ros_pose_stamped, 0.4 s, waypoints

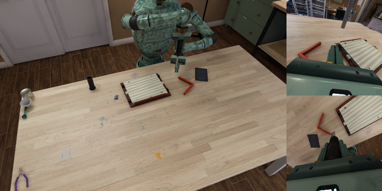R 547 -26 321, 0 0 -100, -29 -96 0, 33. L 525 -5 108, 84 -48 -25, -50 -87 0, 2. Base. Camera 1466 -570 1030, -64 20 -74, 32 95 -1
right_pose: {position: {x: 0.5473, y: -0.0263, z: 0.3206}, orientation: {x: 0.989, y: -0.147, z: 0.002, w: 0.002}}
right_gripper: {position: 0.0329}
left_pose: {position: {x: 0.5248, y: -0.0045, z: 0.1079}, orientation: {x: 0.763, y: -0.203, z: 0.593, w: 0.158}}
left_gripper: {position: 0.0018}
base: {forward: 0.0000, left: 0.0000, turn_left: 0.000}

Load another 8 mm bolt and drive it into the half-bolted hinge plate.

right_pose: {position: {x: 0.5339, y: -0.0107, z: 0.3109}, orientation: {x: 0.992, y: -0.130, z: -0.001, w: 0.000}}
right_gripper: {position: 0.0000}
left_pose: {position: {x: 0.5248, y: -0.0047, z: 0.1080}, orientation: {x: 0.763, y: -0.203, z: 0.593, w: 0.158}}
left_gripper: {position: 0.0000}
base: {forward: -0.0001, left: 0.0000, turn_left: 0.000}
